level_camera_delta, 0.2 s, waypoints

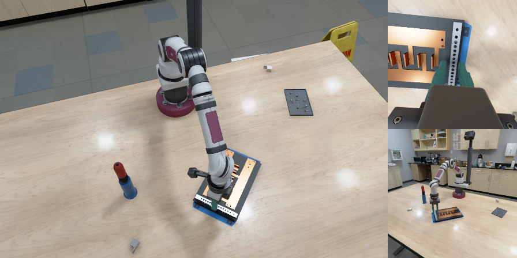R 55 923 368, 0 100 -1, -46 -2 -89, 22. Camera 972, -2 81 59, 100 2 0

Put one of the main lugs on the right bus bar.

R516480508500503497500
